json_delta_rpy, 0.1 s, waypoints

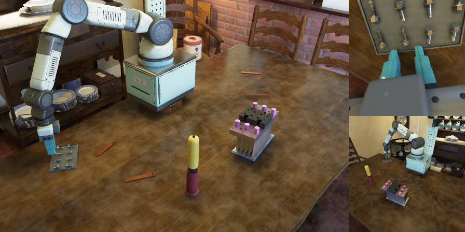R -36 -565 39, 0 0 -100, 84 -55 0, 26. Camera 1024 -1010 877, -57 61 -55, 73 68 0

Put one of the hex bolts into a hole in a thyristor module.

{"arm": {"position": {"x": 0.0, "y": 0.0, "z": -1.5}, "rotation": {"roll": -0.1, "pitch": -0.3, "yaw": -0.8}}}
